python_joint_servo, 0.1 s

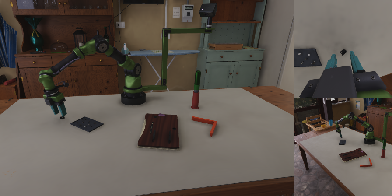R joints 42 50 -30 79 -6 79 -64, 213 -421 41, -19 10 -98, -51 -86 1, 44. Camera 1257 -93 507, -92 14 -36, 15 99 0
arm.servo_j([0.727, 0.873, -0.519, 1.376, -0.100, 1.387, -1.111])
arm.gripper.move(0.044)

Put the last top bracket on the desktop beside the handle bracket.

arm.servo_j([0.737, 0.816, -0.481, 1.461, -0.077, 1.256, -1.205])
